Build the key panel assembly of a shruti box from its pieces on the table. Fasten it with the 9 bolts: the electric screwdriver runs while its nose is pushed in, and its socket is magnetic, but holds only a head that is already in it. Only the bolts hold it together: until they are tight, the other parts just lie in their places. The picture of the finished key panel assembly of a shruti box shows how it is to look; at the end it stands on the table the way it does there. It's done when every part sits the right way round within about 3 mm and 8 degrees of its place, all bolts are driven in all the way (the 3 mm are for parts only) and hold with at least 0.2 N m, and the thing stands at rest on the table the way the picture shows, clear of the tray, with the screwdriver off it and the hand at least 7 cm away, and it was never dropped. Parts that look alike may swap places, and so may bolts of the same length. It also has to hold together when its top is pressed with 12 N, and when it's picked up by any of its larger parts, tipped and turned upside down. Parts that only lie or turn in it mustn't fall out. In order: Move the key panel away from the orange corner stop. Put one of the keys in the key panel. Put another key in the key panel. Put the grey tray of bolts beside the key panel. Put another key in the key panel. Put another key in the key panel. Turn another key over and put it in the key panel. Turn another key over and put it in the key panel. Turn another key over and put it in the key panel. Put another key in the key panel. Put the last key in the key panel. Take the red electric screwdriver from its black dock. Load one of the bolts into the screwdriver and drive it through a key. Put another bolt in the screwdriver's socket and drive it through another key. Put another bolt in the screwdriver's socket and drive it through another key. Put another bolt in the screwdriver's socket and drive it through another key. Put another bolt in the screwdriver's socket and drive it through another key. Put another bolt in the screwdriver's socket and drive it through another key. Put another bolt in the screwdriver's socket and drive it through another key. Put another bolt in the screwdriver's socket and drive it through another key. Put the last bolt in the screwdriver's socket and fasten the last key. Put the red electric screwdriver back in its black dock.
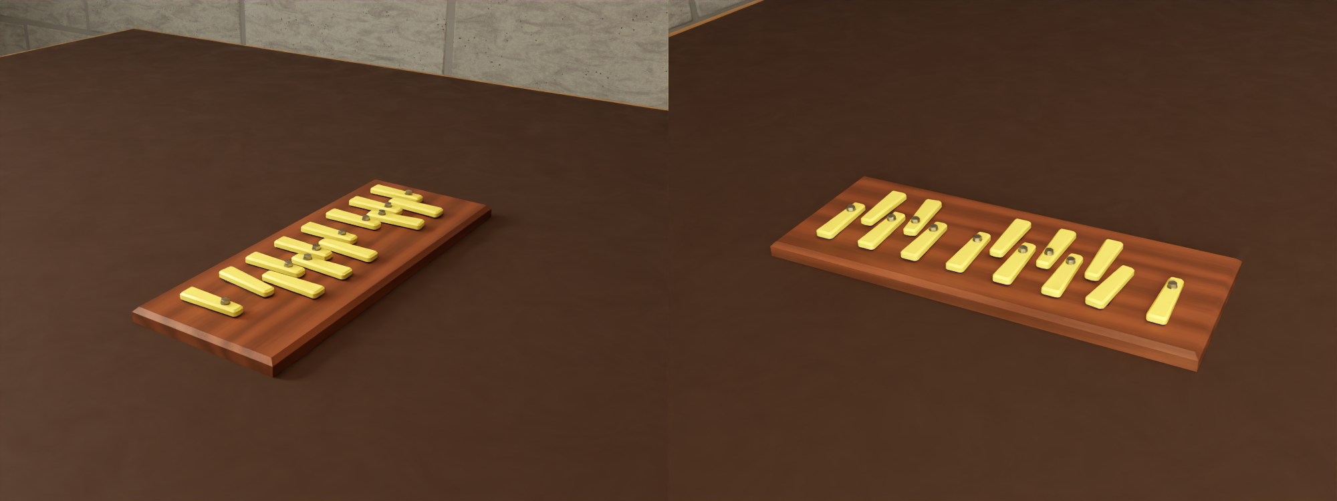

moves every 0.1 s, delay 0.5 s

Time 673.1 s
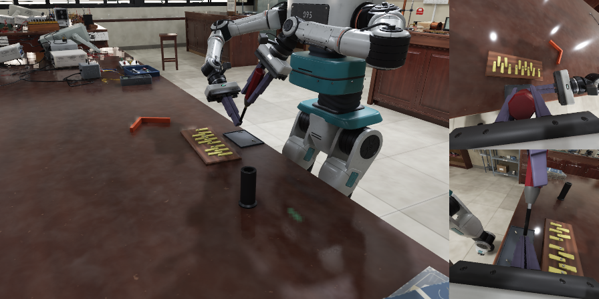C524 R514608550540563433414500448002e497536664 L520579536450583522455452575033e595528458

L502499500
L502499500
hold
L501500500
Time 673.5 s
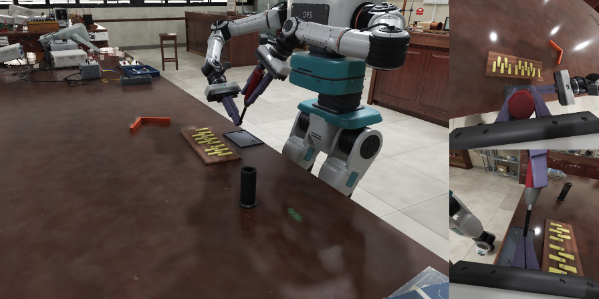C524 R514607550540563433414500448001e497536664 L519579535449583522455452575033e595528458

hold
hold
hold
hold
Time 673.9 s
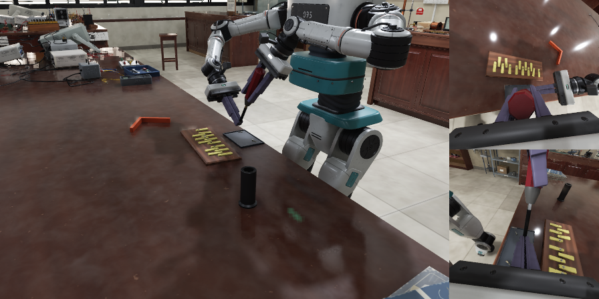C524 R515607550541562433414500448002e497536664 L520578535449583522455452575033e596527458

hold
hold
hold
hold
hold
R500498499499500500515
R500499499499500500512
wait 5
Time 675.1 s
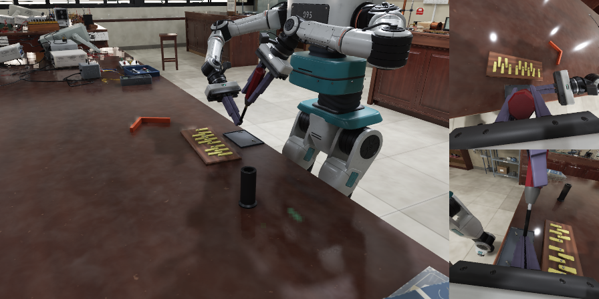C524 R515607549541562433415500448002e497536664 L520578535449583522455452575033e596527458

hold
hold
hold
hold
hold
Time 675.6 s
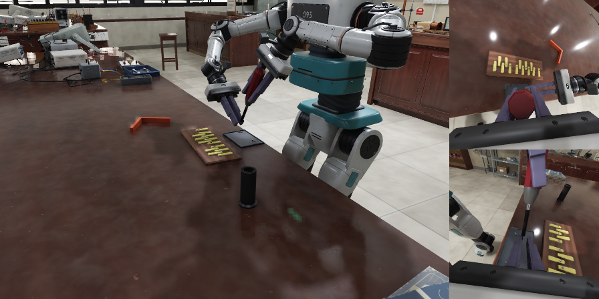C524 R514607549540562433415499448014e497537664 L520578535450584523455452575033e596527458

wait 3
R500498502 L500497499
R498496503 L501493497
R495496503 L498489493498500499500
R493497501500500499497 L493487488496500498500
R490499495500500499507 L482492485492500495500
R486502488499501500490 L471498483488500493500
R482504482499501500500 L465502483486500492500
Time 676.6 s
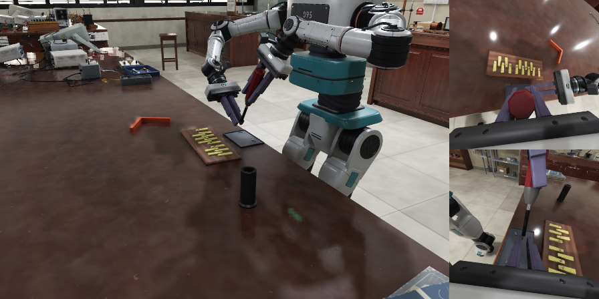C524 R515606549541562432415499448014e497537664 L520578535450584523455452575033e596527458

R478503478498501499500 L463502483486500492500e459484524
R477503476498501499496 L463502483486499492500
R477505477499502499500 L463501483486500493500
R480505480499502500500 L470503486488500494500
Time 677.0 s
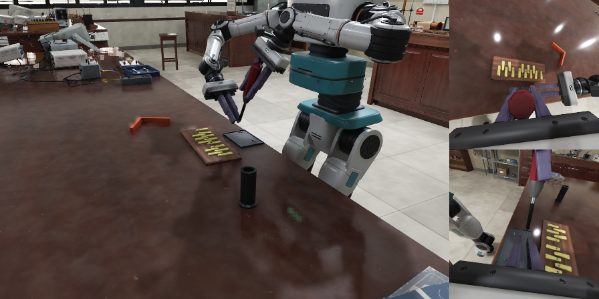C524 R512605549541561432415500448014e497537664 L517574530453587517453459578033e593523459

R485506483499501500495 L478505489490500495500
R490508489499501500500 L487509493
R495511494 L494512497498500500500
R498511498 L499513499
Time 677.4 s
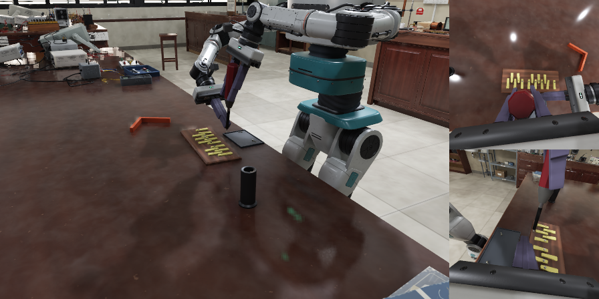C524 R503606540541559430414500449000e495541655 L501576522466594498449483584033e574517469

R499508500 L500511500
R500504500 L500506500
hold
hold
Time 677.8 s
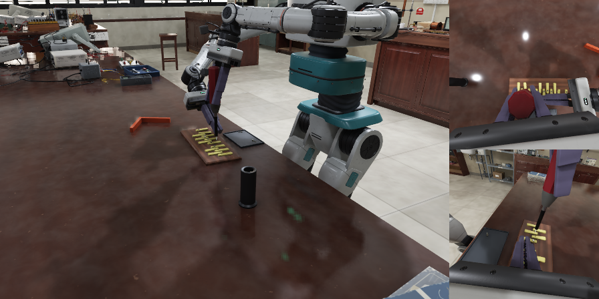C524 R496609533541557429413500450002e495545646 L491579518474595485448500586033e564515478

hold
hold
hold
hold
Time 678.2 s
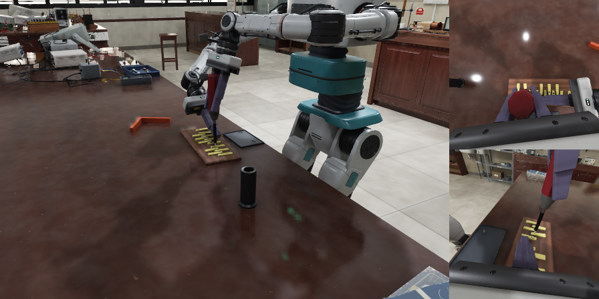C524 R495613532540557429413500451000e496547645 L490584517473595484448500586033e564518478

hold
hold
hold
hold
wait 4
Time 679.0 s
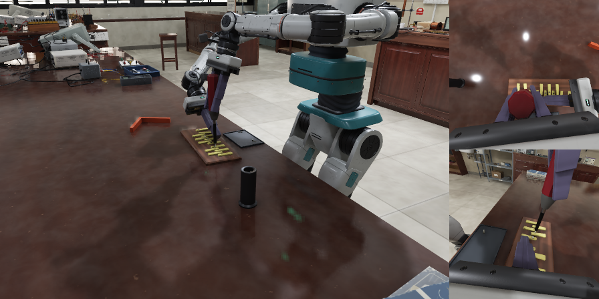C524 R495613532540557429413500451000e496547645 L490584517473595484448500585033e564518478

hold
hold
hold
hold
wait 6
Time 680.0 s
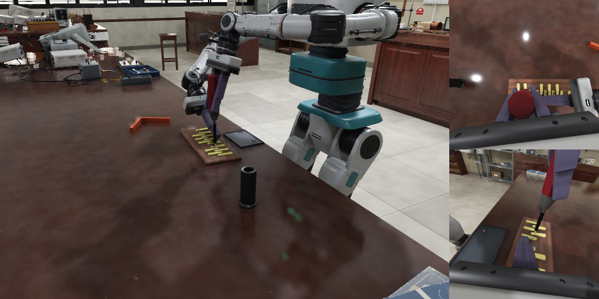C524 R495613532540557429413500451000e496547645 L490584517473595484448500585033e564518478

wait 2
R500501500
R500503500 L500500499
R501504500 L499501498
R501505500 L500502498
R501505500
L501501500
L500501500
L500501500
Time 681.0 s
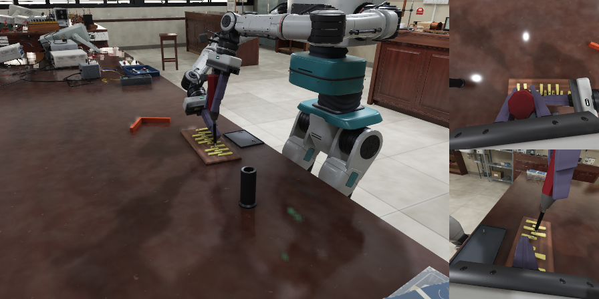C524 R495614532540557429413500451000e496548645 L490584517473595484448500586033e564518478

L500500501
hold
hold
hold
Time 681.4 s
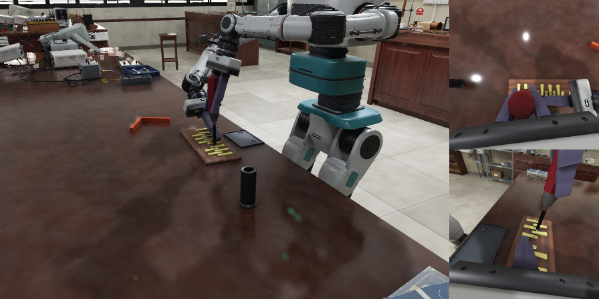C524 R496615532540557429413500451000e497549644 L490585517473595484448500585033e564518478

hold
hold
hold
hold
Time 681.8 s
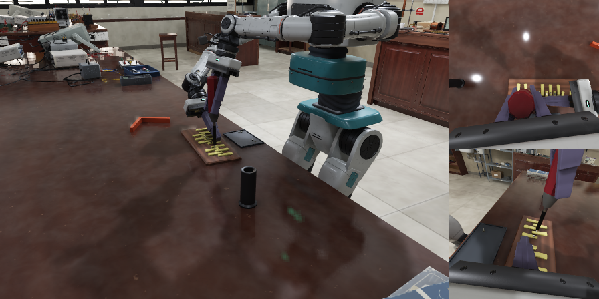C524 R496615532540557429413500451000e497549644 L490585517473595484448500585033e564519478

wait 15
L500498500
L500496500
L500496500
L500498501
hold
L499501501
hold
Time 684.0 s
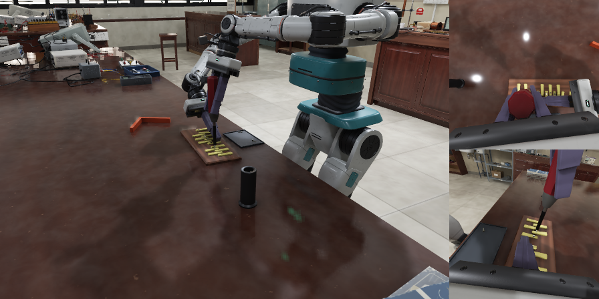C524 R496615532540557429413500451000e497549644 L490585517473595484448500586033e564519478

L500501500
hold
hold
hold
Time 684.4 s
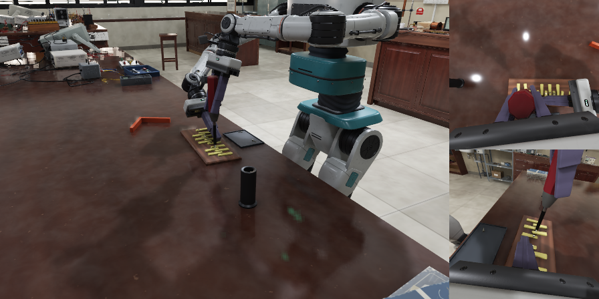C524 R496615532540557429413500451000e497549644 L490585517473595484448500585033e564518478

hold
hold
hold
hold
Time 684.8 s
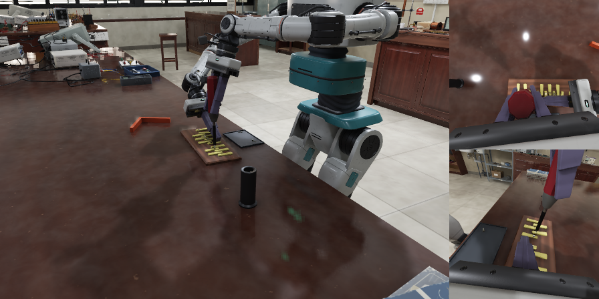C524 R496615532540557429413500451000e497549644 L490585517473595484448500585033e564519478

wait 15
L500498500
L500496500
L500496499
hold
L501498500
L500500500
L500501500
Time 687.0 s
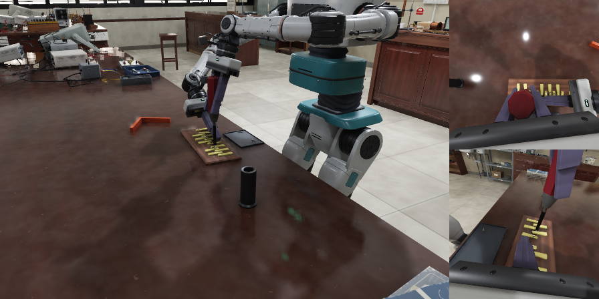C524 R496615532540557429413500451000e497549644 L490585517474595484448500585033e564519478

L500502500
hold
hold
R500500500
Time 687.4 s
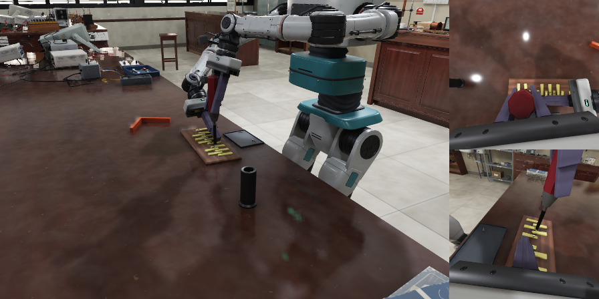C524 R496615532540557429413500451000e497549644 L490585517473595484448500585033e564518478

L501498501
hold
hold
hold
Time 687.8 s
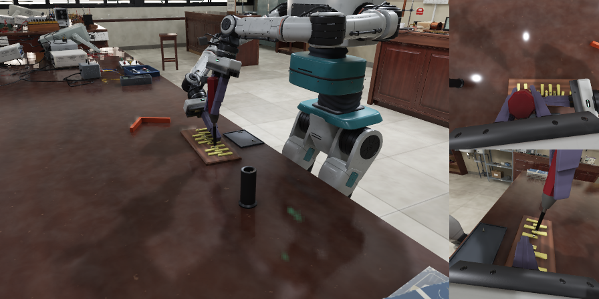C524 R496615532540557429413500451000e497549644 L490586517473595484448500585033e564519478

hold
L500499500
hold
hold
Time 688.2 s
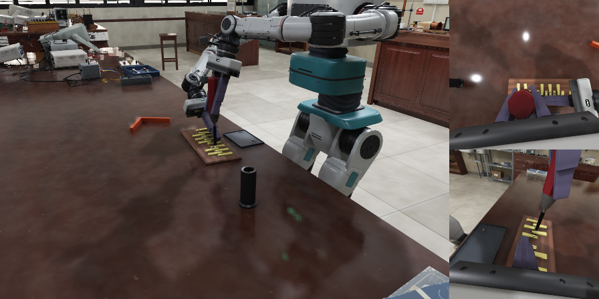C524 R496615532540557429413500451000e497549644 L490586517473595484448500585033e564519478

hold
hold
hold
hold
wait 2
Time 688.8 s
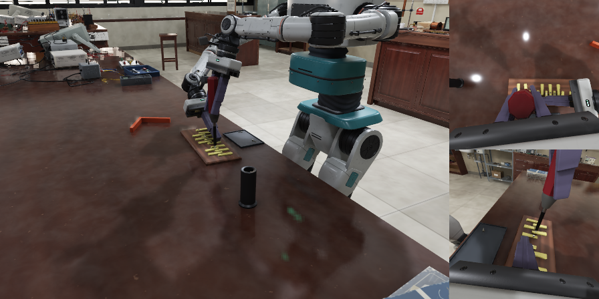C524 R496615532540557429413500451000e497549644 L490586517473595484448500585033e564519478

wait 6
L499500500
L499501500
L500501501
L500501501
hold
L501501500
L501501500
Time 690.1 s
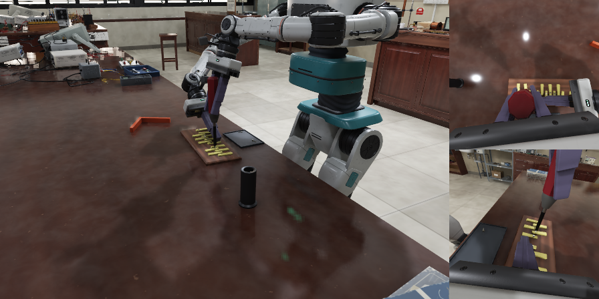C524 R496615532540557429413500451000e497549644 L490586517473595484448500585033e564519478

hold
L500500500
hold
hold
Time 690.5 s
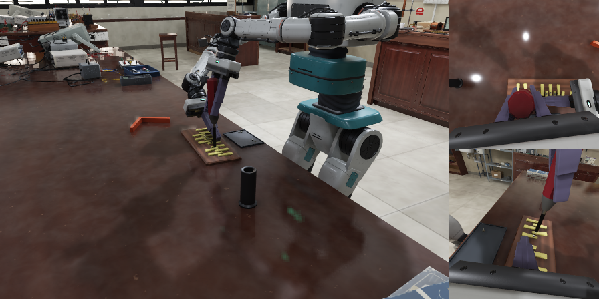C524 R496615532540557429413500451000e497549644 L490587517473595484448500585033e564519478

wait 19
L500501500
L500502500
L500504500
L500505500
hold
L500504499
hold
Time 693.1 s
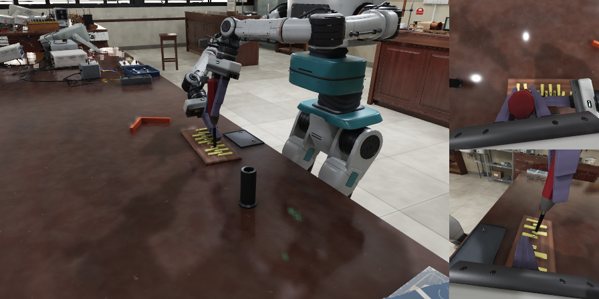C524 R496615532540557429413500451000e497549644 L490587517473595484448500585033e564520478

L500504499
L500504499
hold
hold
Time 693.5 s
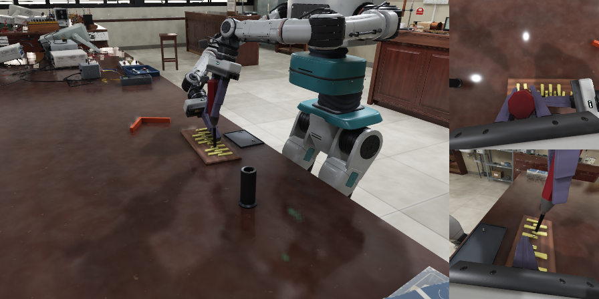C524 R496615532540557429413500451000e497549644 L490588517473595484448500585033e564520478

hold
hold
L500504500
hold
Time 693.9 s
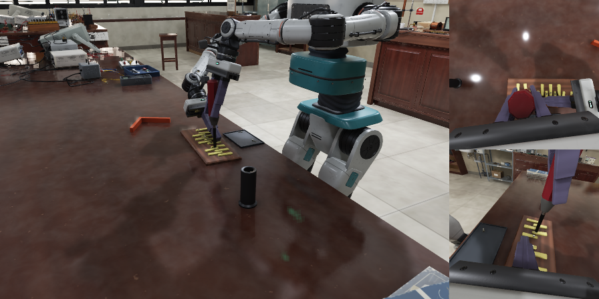C524 R496615532540557429413500451000e497549644 L490588517473595484448499586033e564520478

hold
hold
hold
hold
